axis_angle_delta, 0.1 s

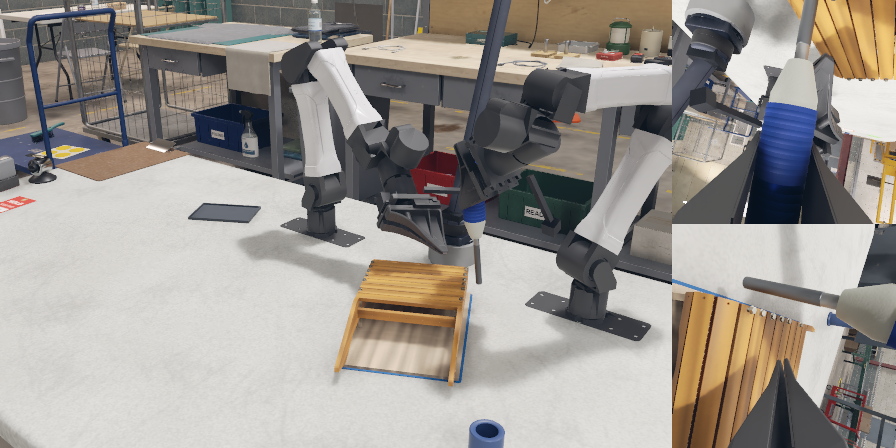R 173 77 106, 53 68 -51, 17 50 85, 3. L 158 122 198, -20 -81 -55, 98 -19 -7, 37. Camera 1151 657 618, -71 -59 -38, -64 77 -2

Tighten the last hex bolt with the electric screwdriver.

right position: 0.0 0.0 0.0; rotation: 0.83 -0.25 -0.49 0.1
left position: -0.2 0.0 0.4; rotation: -0.65 -0.76 -0.08 1.3; gripper: 2.7
